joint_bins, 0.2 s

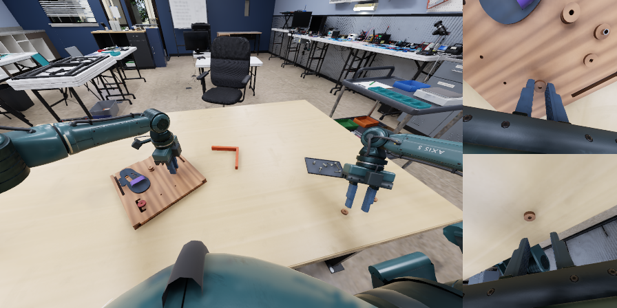R joints 88 85 -107 95 -70 99 38, 273 -448 56, -50 29 -82, -50 -87 0, 34. L joints 90 21 -105 70 96 -76 123, 557 114 51, 0 -1 -100, 97 -26 0, 19. Torso joints 316. Base. Head -12 42. Camera 111 -18 491, 73 -16 -67, -21 -98 0

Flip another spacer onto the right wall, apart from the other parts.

128 128 128 128 128 128 128 78 128 128 128 128 128 128 128 0 128 128 128 128 128 128
